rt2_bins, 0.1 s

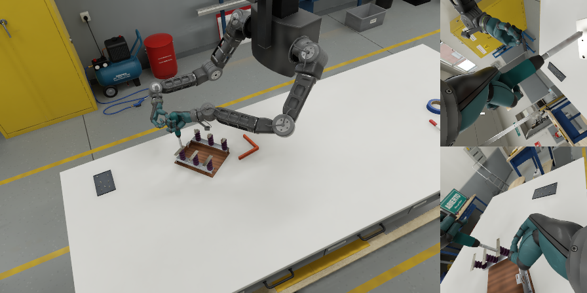R 619 -178 186, -23 90 -38, 94 11 -32, 0, tips 18 39 106, 19 50 107, 7 44 70, -10 41 62. L 681 -35 293, 98 14 -11, -13 99 8, 0, tips 36 -62 103, 19 -35 71, 6 -34 70, -9 -31 66. Base. Camera 1074 1100 1340, -36 -60 -71, -81 58 -8

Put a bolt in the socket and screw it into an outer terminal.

0 128 128 128 128 128 128 255 128 128 128 128 128 128 128 128 128 128 128 128 128 129 128 128 128 128 255 128 128 128 128 128 128 128 128 128 128 128 128 128 128 128
